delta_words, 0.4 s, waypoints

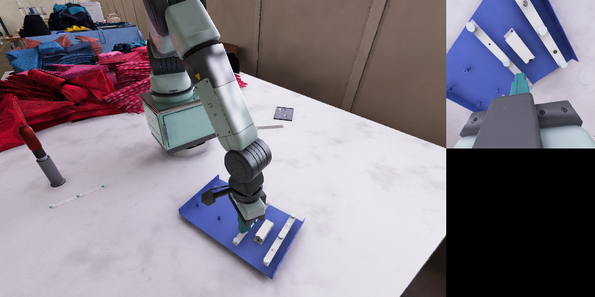R 41 497 348, 0 100 0, 38 0 -93, 0. Camera 553, -2 58 82, 100 3 0

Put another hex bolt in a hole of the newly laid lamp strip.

R down 4 away 1 open 1
